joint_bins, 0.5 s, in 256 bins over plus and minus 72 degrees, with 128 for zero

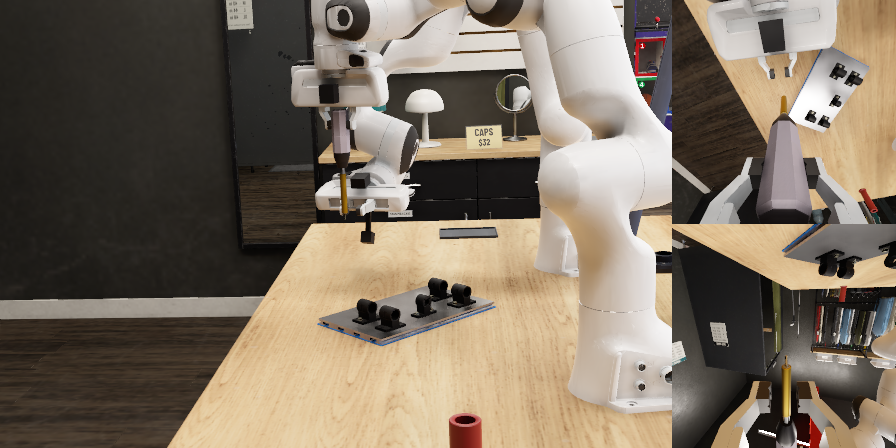R joints -8 14 9 144 99 73 -158, 513 -179 179, 24 95 -18, -97 24 1, 22. L joints 58 22 -14 85 6 75 -68, 524 -125 367, -1 -1 -100, -94 35 0, 33. Camera 285 1829 600, 13 -97 -22, -99 -12 -5

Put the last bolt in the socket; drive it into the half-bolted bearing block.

113 128 113 126 102 142 131 69 127 98 124 176 121 108 148 72
